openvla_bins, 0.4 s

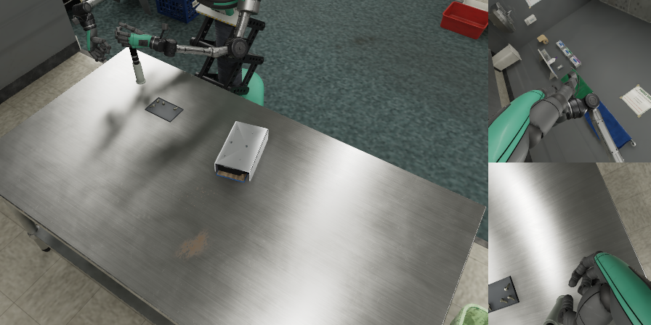R -612 -482 1936, 80 55 23, -59 67 44, 5, tips 18 33 106, 18 62 108, 6 44 74, -10 40 66, -21 39 60. L -522 -605 1882, -63 -70 34, 74 -43 51, 0, tips 64 -96 80, 23 -80 105, 5 -84 111, -14 -78 105, -32 -69 91. Base. Camera 1349, -1 -63 -77

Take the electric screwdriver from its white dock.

128 128 128 128 128 128 15 128 128 128 128 128 128 128 128 128 128 128 128 128 128 128 127 149 154 128 128 128 0 128 128 128 128 128 128 128 128 128 128 128 128 128 128 128 128 128 128
